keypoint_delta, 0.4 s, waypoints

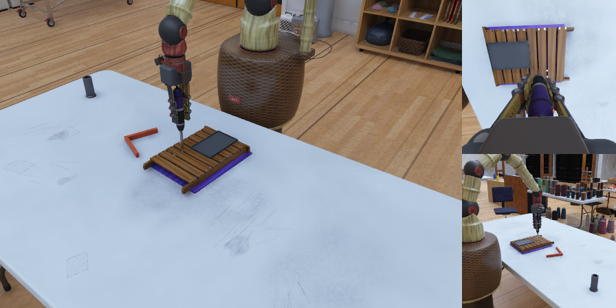R -169 647 1140, 0 100 -3, -65 -2 -76, 29. Base. Camera 828, 0 58 82, 100 0 0

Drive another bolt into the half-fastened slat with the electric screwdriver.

R499504501482499477520500521
